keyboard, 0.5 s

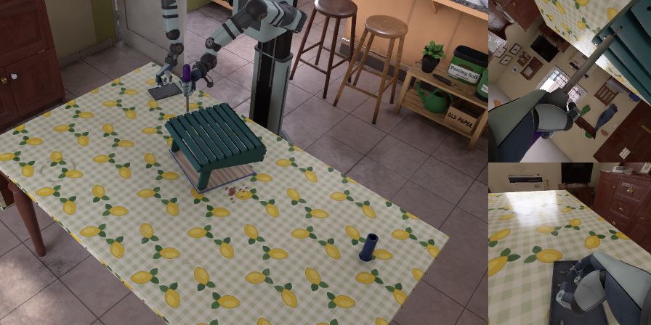R -291 1407 2003, 27 74 -61, -96 27 -10, 3, tips 15 28 90, 15 51 92, 6 36 62, -8 34 55. L -140 1130 1575, 15 9 -98, 99 -8 14, 0, tips 29 -52 87, 16 -30 59, 4 -29 59, -8 -26 55. Base. Camera 1449, 5 69 73, 100 -7 0

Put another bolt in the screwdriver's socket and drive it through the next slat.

R> x1 L> d1 f3 index 0 1 0 middle 1 0 -1
